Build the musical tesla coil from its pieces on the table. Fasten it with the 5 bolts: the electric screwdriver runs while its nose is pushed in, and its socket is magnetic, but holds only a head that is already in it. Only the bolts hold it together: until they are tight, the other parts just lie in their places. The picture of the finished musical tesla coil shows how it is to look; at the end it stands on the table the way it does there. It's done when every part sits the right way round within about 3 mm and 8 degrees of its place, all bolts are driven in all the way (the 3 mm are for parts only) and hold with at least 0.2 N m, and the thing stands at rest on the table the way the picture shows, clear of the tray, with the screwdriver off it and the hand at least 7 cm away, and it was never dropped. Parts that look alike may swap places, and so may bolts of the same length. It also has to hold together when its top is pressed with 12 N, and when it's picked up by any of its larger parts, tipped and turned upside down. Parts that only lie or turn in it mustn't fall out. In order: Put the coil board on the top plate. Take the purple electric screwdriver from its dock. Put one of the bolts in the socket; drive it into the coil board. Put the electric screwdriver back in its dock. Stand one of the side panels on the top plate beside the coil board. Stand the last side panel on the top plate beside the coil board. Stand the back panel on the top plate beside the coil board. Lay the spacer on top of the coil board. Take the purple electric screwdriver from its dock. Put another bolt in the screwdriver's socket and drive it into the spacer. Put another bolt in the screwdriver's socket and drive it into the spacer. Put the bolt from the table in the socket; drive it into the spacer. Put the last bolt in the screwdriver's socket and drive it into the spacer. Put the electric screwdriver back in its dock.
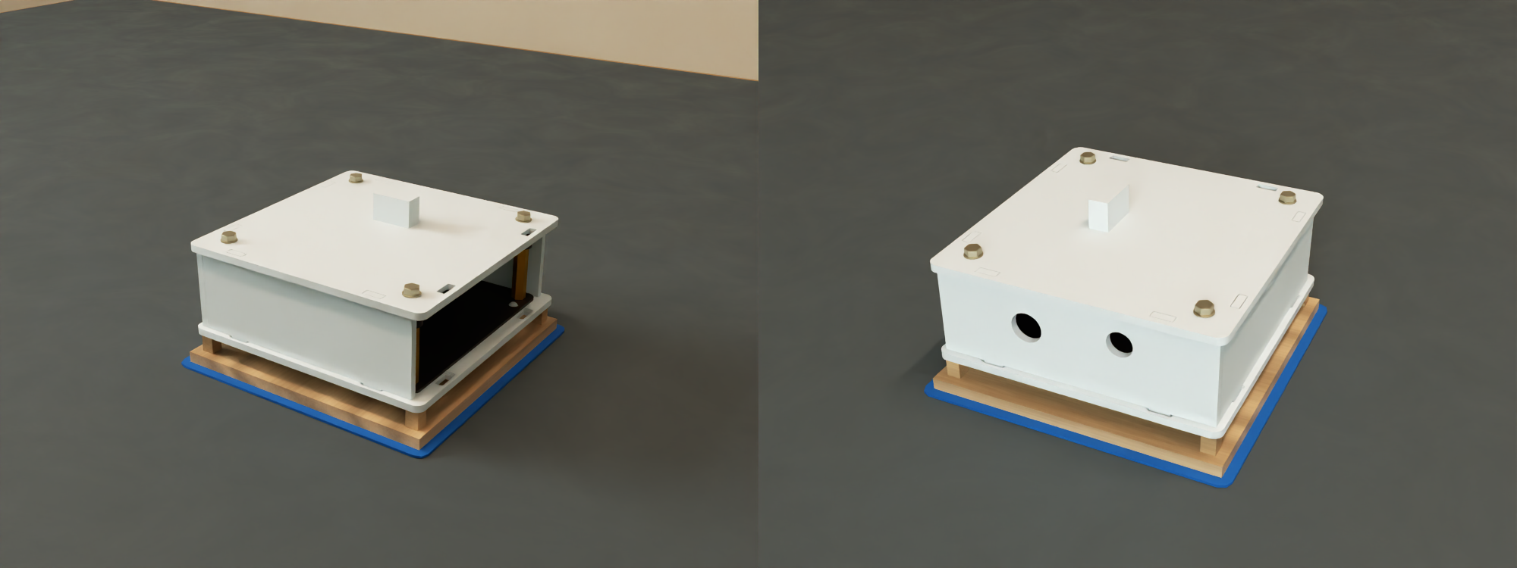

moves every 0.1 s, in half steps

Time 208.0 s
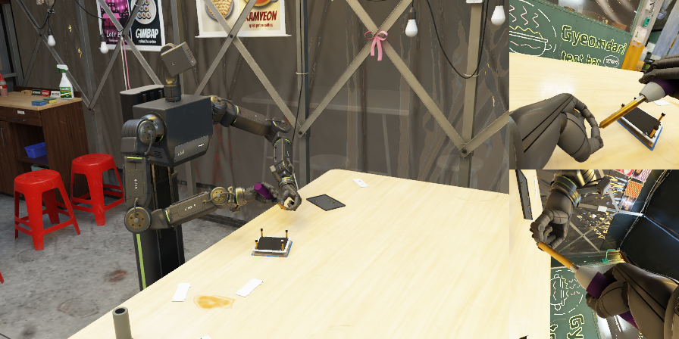C518 R516669691581539456558435550000t513539602i518543603m504538601r490541603l477539590e395681691 L524689717455560434417500556000t515466590i516456591m506462554r492465548l482466544e522642831

L497498500
hold
Lt501497499
hold
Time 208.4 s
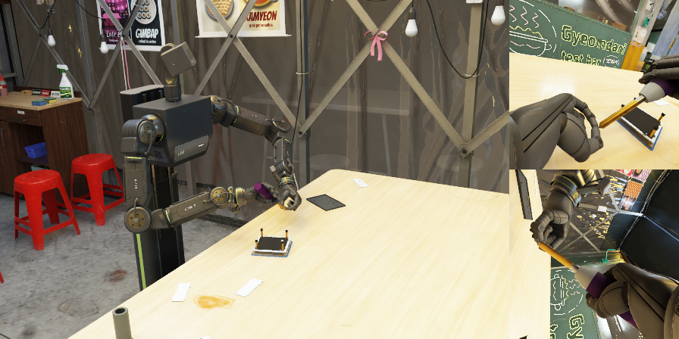C518 R516669691581539456558435550000t513539602i518543603m504538601r490541603l477539590e395681691 L524689717455560434417500556000t515466591i517456591m506462554r492465548l482466544e522642831

Li500504498
Lt500496497i499502499
hold
Lt500496498
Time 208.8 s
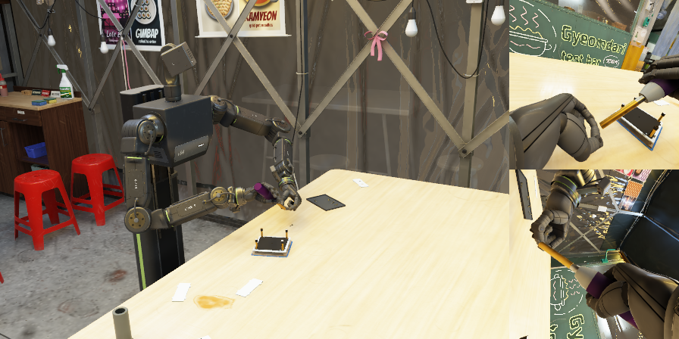C518 R516669691581539456558435550000t513539602i518543603m504538601r490541603l477539590e395681691 L524689717455560434417500556000t515465590i516457590m506462554r492465548l482466544e522642831

hold
hold
R496496498
R493492496
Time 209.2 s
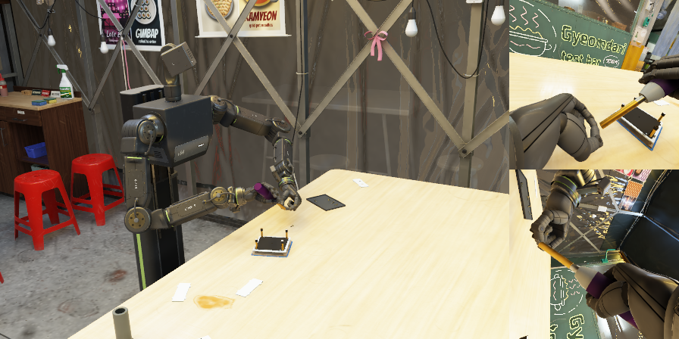C518 R516669691581539456558435550000t513539602i518543603m504538601r490541603l477539590e395681691 L524689717455560434417500556000t515465590i516457591m506462554r492465548l482466544e522642831

R489488491
R486484485
R482480481
R484478480
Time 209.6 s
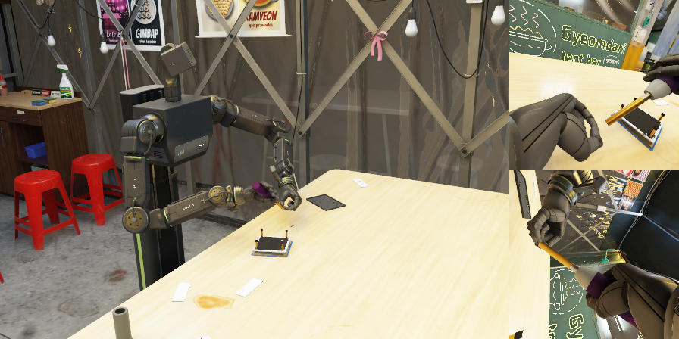C518 R515667689581539456558435550000t513539602i518543603m504538601r490541603l477539590e393680689 L524689717455560434417500556000t515465590i516457591m506462554r492465548l482466544e522642831

R485480481
R488484487
hold
hold
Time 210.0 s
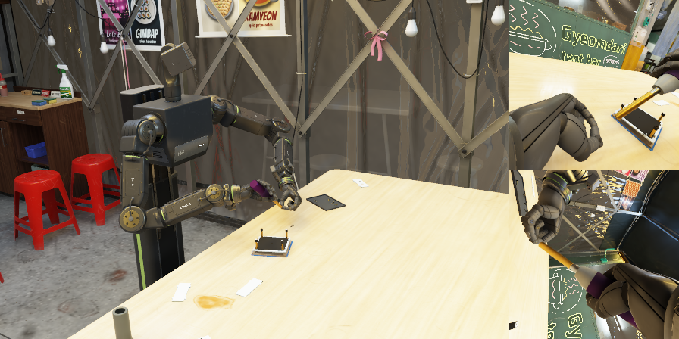C518 R513665687581539456558435550000t513539602i518543603m504538601r490541603l477539590e392678686 L524689717455560434417500556000t515465590i516457591m506462554r492465548l482466544e522642831

R497498500
hold
hold
hold
Rl501499499
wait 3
R496496498
R493492496
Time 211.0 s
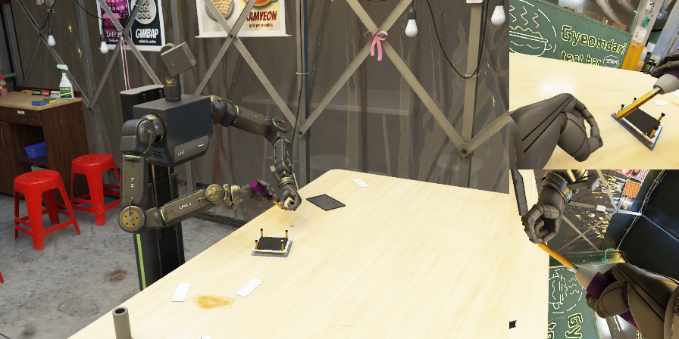C518 R513665686581539456558435550000t513539602i518543603m504538601r490541603l477539590e391678686 L524689717455560434417500556000t515465590i516457591m506462554r492465548l482466544e522642831

R489484488l500499500
R484476482
R480468475
R477464470
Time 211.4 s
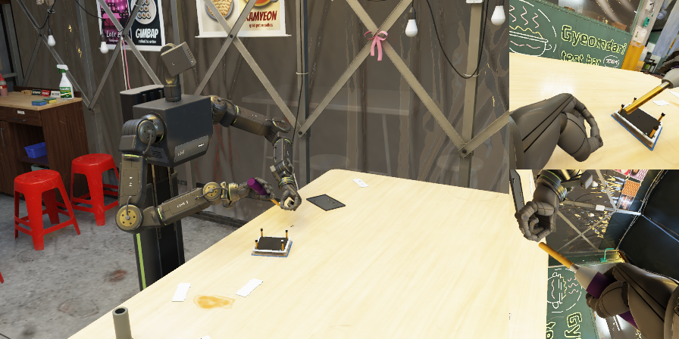C518 R510662683581539456558435550000t513539602i518543603m504538601r490541603l477539590e390676682 L524689717455560434417500556000t515465590i516457591m506462554r492465548l482466544e522642831

R478466471
R482472475
R488482484
hold
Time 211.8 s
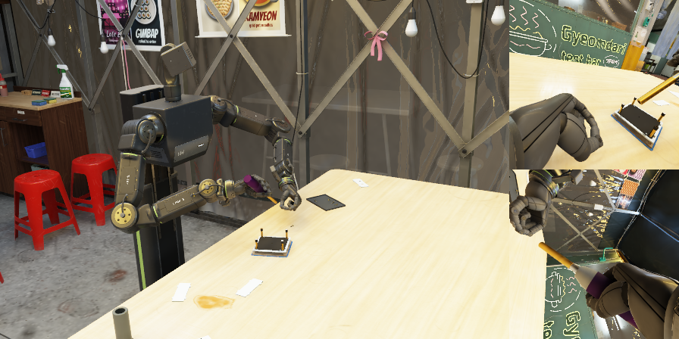C518 R508658680581539456558435550000t513539602i518543603m504538601r490541603l477539590e388673677 L524689717455560434417500556000t515465590i516457591m506462554r492465548l482466544e522642831

R496494498
hold
hold
hold
Rl499499500
hold
hold
hold
hold
hold
hold
hold
hold
hold
hold
hold
hold
hold
hold
Rl500499499
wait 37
Rl499499500
hold
hold
hold
hold
hold
hold
hold
hold
hold
hold
hold
hold
hold
hold
Rl500498500
hold
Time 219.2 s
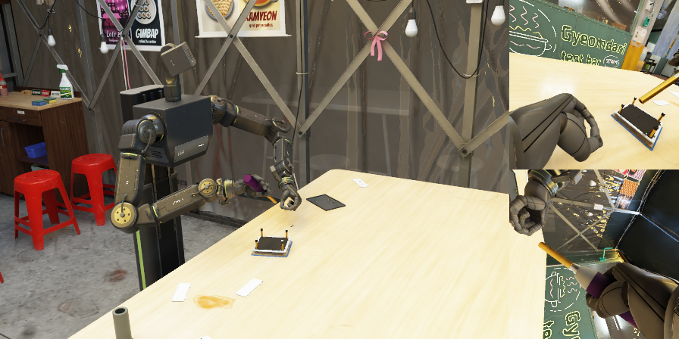C518 R508658680581539456558435550000t513539602i518543603m504538601r490541603l477539590e387673677 L524689717455560434417500556000t515465590i516457591m506462554r492465548l482466544e522642831

Rl500499500
hold
hold
hold
hold
hold
hold
hold
hold
hold
hold
hold
hold
hold
hold
hold
hold
Rl501499499
hold
hold
Rl500499500
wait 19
L501496501497502497500t500499499i500501500m500500501
L510492502496504493500t500504500i500496501m500501504r500500502l500500502
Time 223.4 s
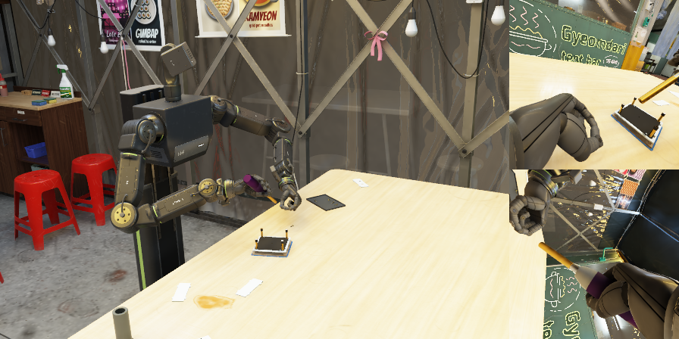C518 R508658679581539456558435550000t513539602i518543603m504538601r490541603l477539590e387673677 L524689717455560434418501557000t515465590i516457591m506462554r492465548l482466544e522642831

L523484504491506484500t500509501i499491501m500502505r500501505l500501503
L538476506487508477500t500510502i499490501m500500505r500501504
L551470510483512467500t500508500m499500505
L558466512483514461500t500504500r500500502l500500501
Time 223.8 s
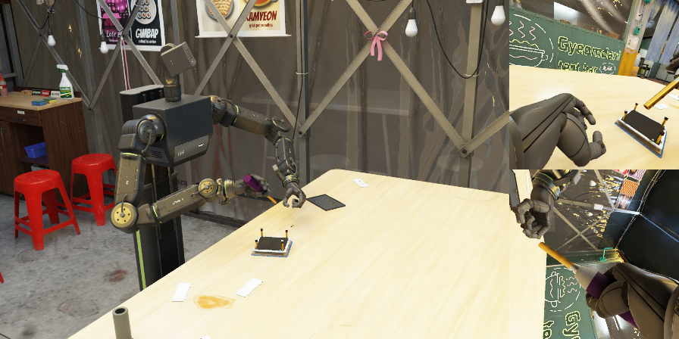C518 R508658679581539456558435550000t513539602i518543603m504538601r490541603l477539590e387673677 L529686717459560432421513560006t515474591i515447592m506463560r492466552l482467547e522641832

L558466515484518457500r500500503l500501503
L555470520487520457500m500500501
L550476527492522456500
L548480534496522457500
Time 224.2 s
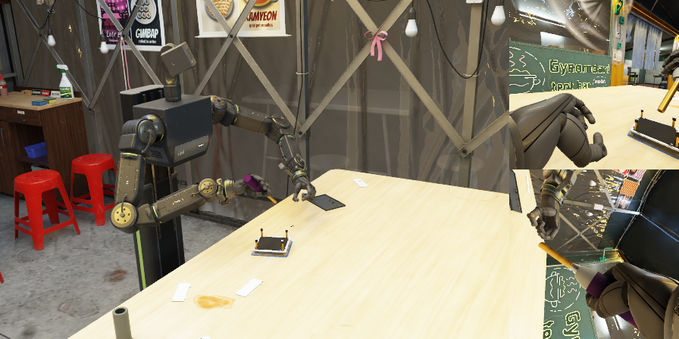C518 R508658680581539456558435550000t513539602i518543603m504538601r490541603l477539590e387673677 L539682720466564431433535566008t515476591i515446592m505464562r492466555l482468550e522639834

L545486540501524458500
L545492545504526458500
L544500550510526458500e508466509
L543506555515526461500
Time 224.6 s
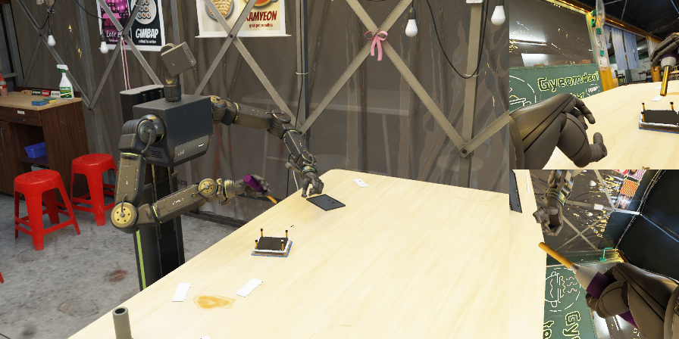C518 R508658680581539456558435550000t513539602i518543603m504538601r490541603l477539590e387673677 L546680727473572436453548574008t515476591i515446592m505464562r492466555l482468550e524633836

L543512561521526464500
Rl499499500 L543516567525526465500
L547522574529524467500
L548528581534522469500
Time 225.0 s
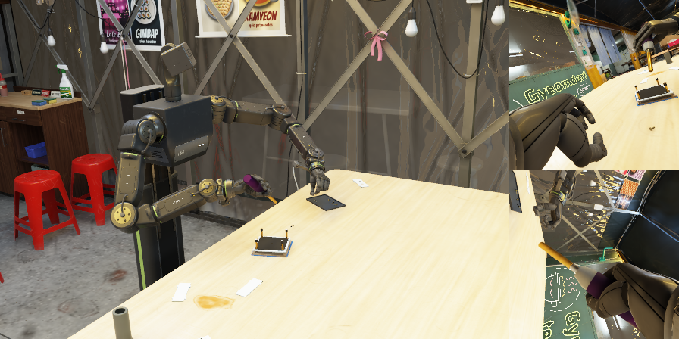C518 R508658680581539456558435550000t513539602i518543603m504538601r490541603l477539590e387673677 L554683737480584449473546585008t515476591i515446592m505464562r492466555l482468550e525627837

L547532588536520471500
L546534594539518474500
L546534599542516477500
Rl500499499 L549532608543512479500
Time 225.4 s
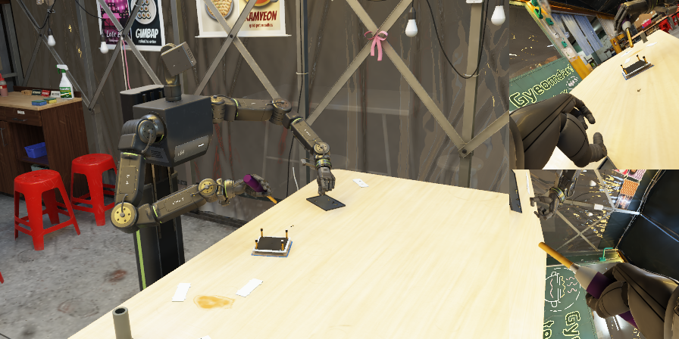C518 R508658680581539456558435550000t513539602i518543603m504538601r490541603l477540590e387673677 L562689752489594468488531594008t515476591i515446592m505464562r492466555l482468550e525621839

L549528611546510482500
L544524609544508483500
L537518592539506489500
Rl500498500 L529512569530504491500
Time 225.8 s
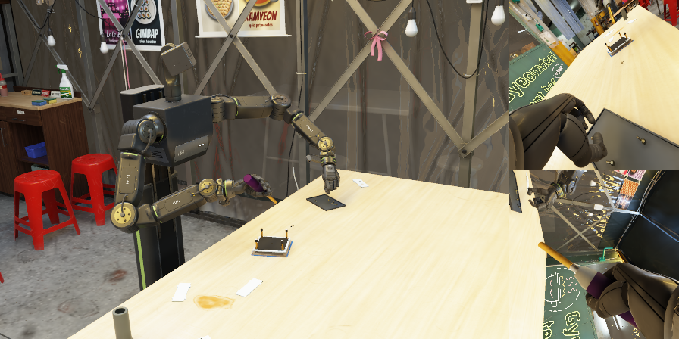C518 R508658680581539456558435550000t513539602i518543603m504538601r490541603l477539590e387673677 L570694769497600491495509599008t515476591i515446592m505464562r492466555l482468550e525617841

L517506542520502495500
L509502522
Rl500499500
hold
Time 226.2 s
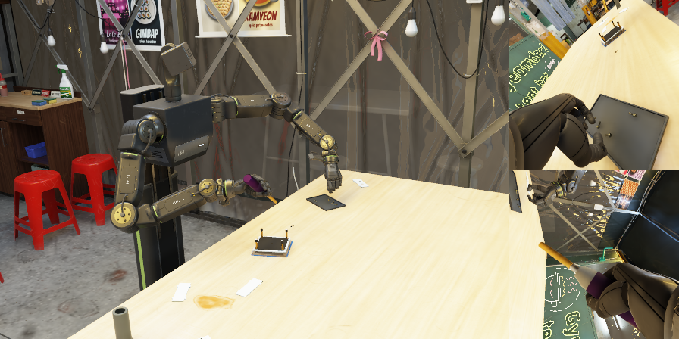C518 R508658680581539456558435550000t513539602i518543603m504538601r490541603l477539590e387673677 L573695775499600499496501600008t515476591i515446592m505464562r492466555l482468550e525615841

hold
hold
hold
hold
L497498500
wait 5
L497500500
L497506500
L499514499
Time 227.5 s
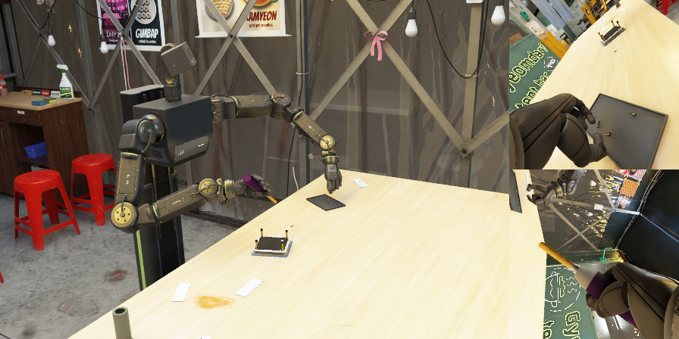C518 R508658680581539456558435550000t513539602i518543603m504538601r490541603l477539590e387673677 L573696775500600500496500600008t515476591i515446592m505464562r492466555l482468550e525615840

L499526499501500499500
L499536499
L500538500
L499536501
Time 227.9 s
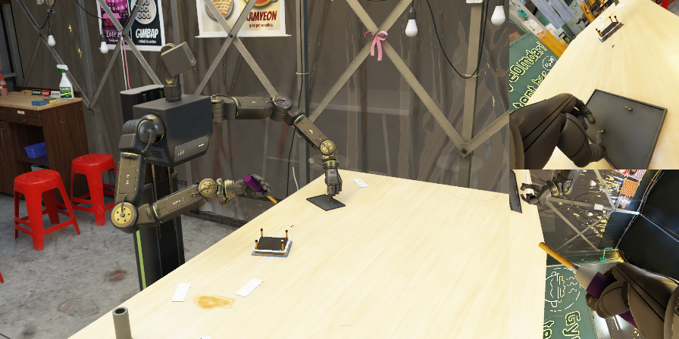C518 R508658680581539456558435550000t513539602i518543603m504538601r490541603l477539590e387673677 L573701775500600500496500600008t515476591i515446592m505464562r492466555l482468550e526618838

L499526501
L497516500
hold
hold
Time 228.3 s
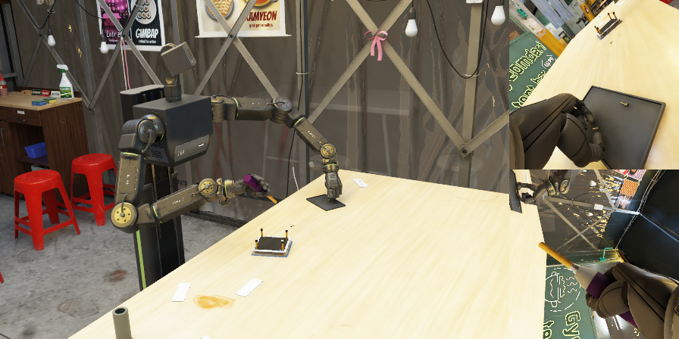C518 R508658680581539456558435550000t513539602i518543603m504538601r490541603l477539590e387673677 L573705775500600500496500600008t515476591i515446592m505464562r492466555l482468550e526620837

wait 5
L497500500
L497502500499500499500
L497504500
L497506500
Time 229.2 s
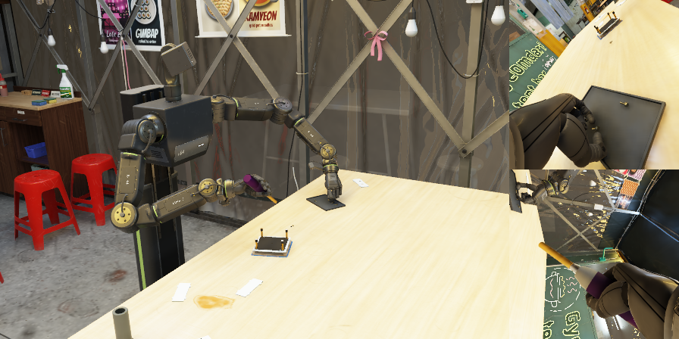C518 R508658680581539456558435550000t513539602i518543603m504538601r490541603l477539590e387673677 L573705775500600500496500600008t515476591i515446592m505464562r492466555l482468550e526620837

L499506501
L497498500
Li499499500
hold
hold
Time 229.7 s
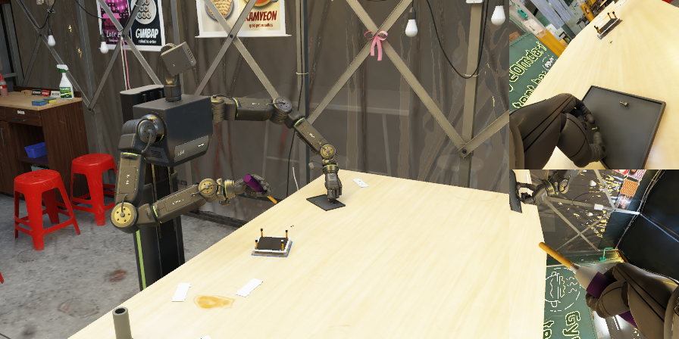C518 R508658680581539456558435550000t513539602i518543603m504538601r490541603l477539590e387673677 L573705775500600500496500600008t515476591i515446591m505464562r492466555l482468550e526621837

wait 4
L499500501t500498500i500501501
Li500501500
L499502501t500496499i501504499m500500498r500500498l501499499
Rl501499499 Lt500496498m500500497l501500498
L497496500r500500497
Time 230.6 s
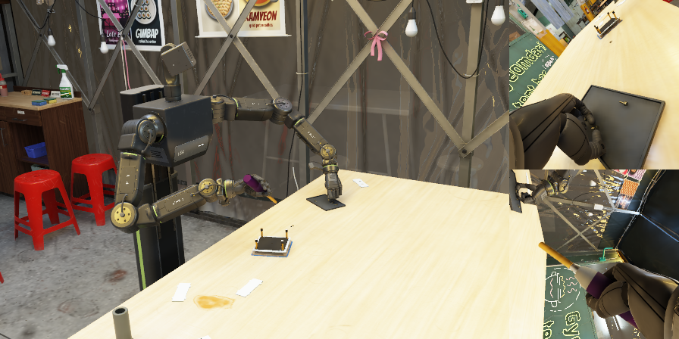C518 R508658680581539456558435550000t513539602i518543603m504538601r490541603l477539590e387673677 L573705775500600500496500600003t515472589i515449590m505464560r492466554l482467549e526621837

L497496500i500502499m500500497l500500498
L497504500t500499500m500500497r500500498l500500498
Lt500499500i500502500r500500498l500500498
Rl500499500 L497496500t500503502i500498502m500500502r500500502l500500503
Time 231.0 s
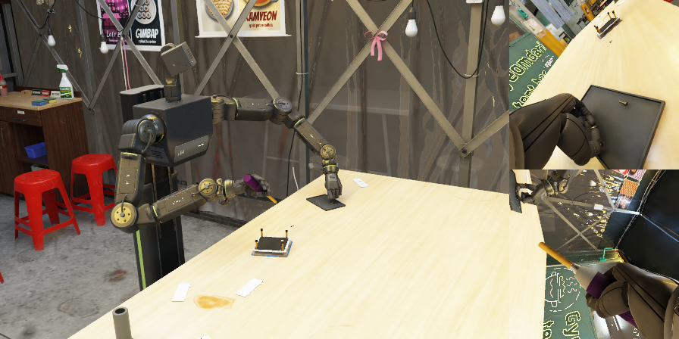C518 R508657680581539456558435550000t513539602i518543603m504538601r490541603l477539590e387673677 L573706775500600500496500600000t515470589i515451589m505464557r492466551l482467546e526621837

Lr500500502l500499503
Li499497503
Li499498502m500500503r500500502l500500501
Lm500500503
Lt500498500i500500501
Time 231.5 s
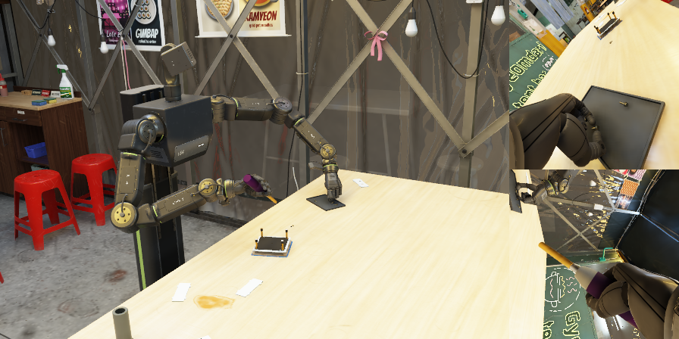C518 R508658680581539456558435550000t513539602i518543603m504538601r490541603l477539590e387673677 L573705775500600500496500600004t515473591i515449592m505464562r492466555l482467550e526621837

Lt500497499i500502499m500500501
Lt500494498i501504498m500500498r499500498l500500498
L497502500m500500497
L497500500r500500497l501500498
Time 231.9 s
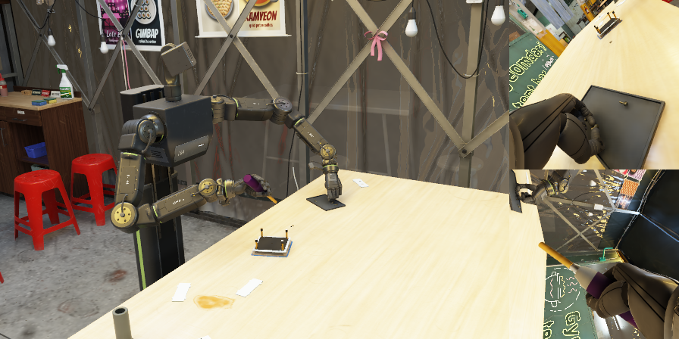C518 R508658680581539456558435550000t513539602i518543603m504538601r490541603l477539590e387673677 L573705775500600500496500600000t515468589i516452590m505464560r491466553l482467548e526621837

Lt500503501i500498501m500500502r500500502l500500502
Li499498502m500500502r500500502l500500501
Rl499499500 Ll500500502
Lm500499501r500500501
Lt500499500
Lt500498500i500501500
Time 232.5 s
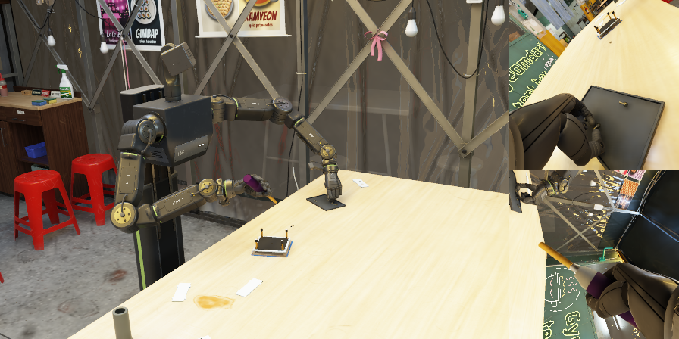C518 R508658680581539456558435550000t513539602i518543603m504538601r490541603l477539590e387673677 L573705775500600500496500600001t515471590i515451591m505463562r492466555l482467550e526621837

Lt500495498i500503498m500500498r500500498l500500498
Lm500500497
L499500501r500500497l501500498
L499500501i500502500m500500497r500500498l501500498
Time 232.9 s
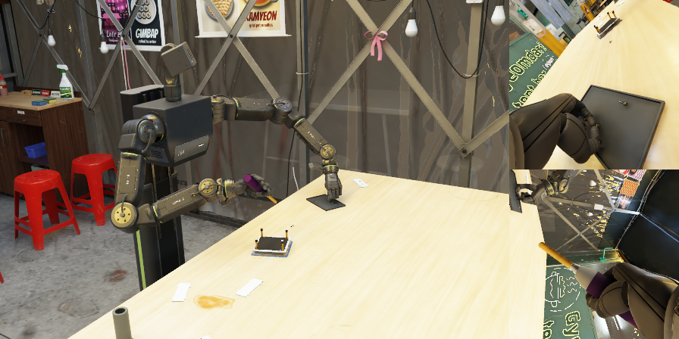C518 R508658680581539456558435550000t513539602i518543603m504538601r490541603l477539590e387673677 L573706775500600500496500600000t515467588i516454589m505463559r492466553l482467548e526621837

L497500500r500500498
L497502500t500499500m500500497r500500498l500500498
Lr500500498l500500498
Li500500501m500500498
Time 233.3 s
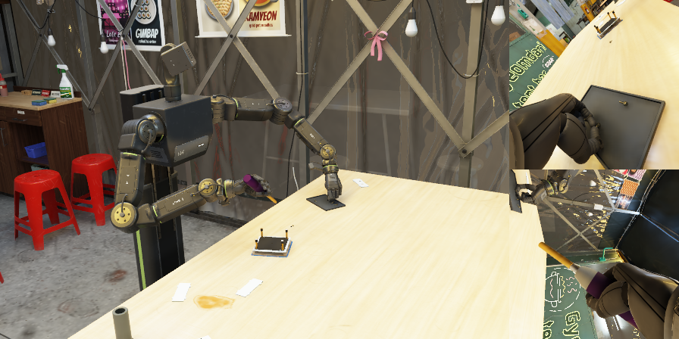C518 R508658680581539456558435550000t513539602i518543603m504538601r490541603l477539590e387673677 L573706775500600500496500600000t515467589i516454590m505463556r492467551l482467546e526621837

Lt500500501r500499499l500499499
Lt500502501i499498502m500500501r500499501l500499501
Lm500500503r500499502l500500502
Rl500499499 Lm500500504r500500503l500500503
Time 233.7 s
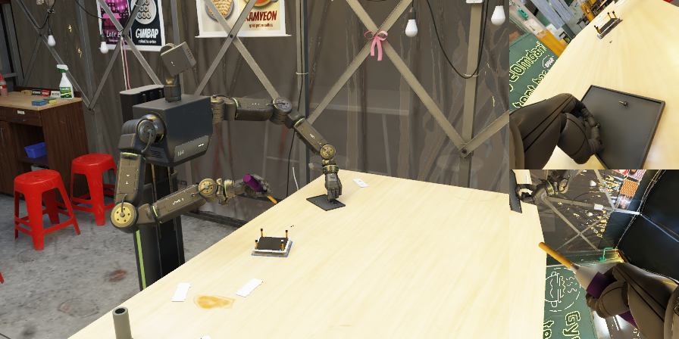C518 R508658680581539456558435550000t513539602i518543603m504538601r490541603l477539590e387673677 L573705775500600499496501600000t515468589i516454590m505463558r492466552l482467547e526621837

Lm500500504r500500503
Ll500500502
Lt500498500i500501501m500500501
Lt500497499i500502500m500500498r500500498l500500498
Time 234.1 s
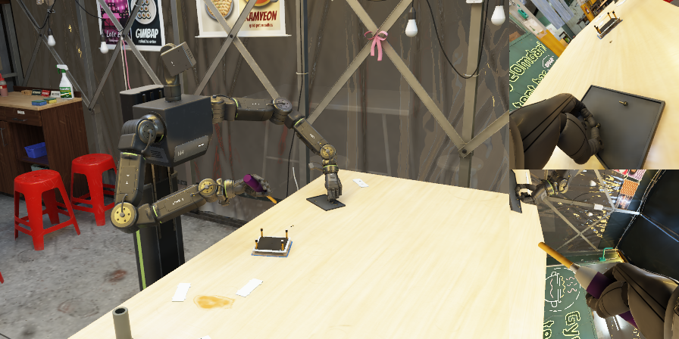C518 R508658680581539456558435550000t513539602i518543603m504538601r490541603l477539590e387673677 L573705775500600499496501600000t515467589i516455590m506464560r492466554l482467549e526621837

L497500500m500500497
hold
Lm500500497r500500498l501499498
Lr500500498
Lm500500498r500500498l500499498
Lm500499498r500499498
